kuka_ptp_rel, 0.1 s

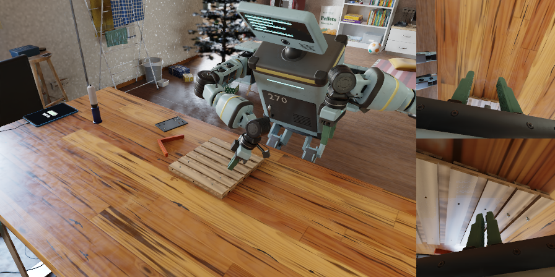R joints 122 4 -103 86 -103 98 -38, 522 -35 60, 19 -39 -90, 86 50 -3, 6. L joints 139 59 -83 116 -71 105 -32, 432 279 267, -1 0 -100, 100 -4 -1, 41. Torso joints 348. Base. Camera 1392 498 818, -68 -51 -53, -60 80 1

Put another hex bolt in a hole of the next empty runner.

R: PTP_REL {A1 -0.18, A2 -0.04, A3 -0.13, A4 -0.10, A5 -0.15, A6 -0.15, A7 0.02}
R: GRIP(0.2)
